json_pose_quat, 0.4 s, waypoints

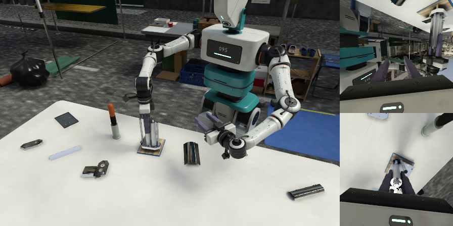R 610 -132 141, 0 1 -100, -71 -71 -1, 29. L 465 102 235, -42 -90 -10, 90 -41 -12, 54. Base. Camera 1221 567 887, -61 -54 -58, -65 76 -2
{"right": {"position": [0.610, -0.132, 0.141], "rotation": [0.003, -0.924, 0.382, 0.001], "gripper": 0.029}, "left": {"position": [0.465, 0.102, 0.235], "rotation": [0.325, 0.602, 0.435, -0.586], "gripper": 0.054}, "base": [0.000, 0.000, 0.000]}

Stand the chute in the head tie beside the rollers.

{"right": {"position": [0.609, -0.129, 0.137], "rotation": [0.013, -0.924, 0.382, 0.006], "gripper": 0.044}, "left": {"position": [0.466, 0.102, 0.235]}}
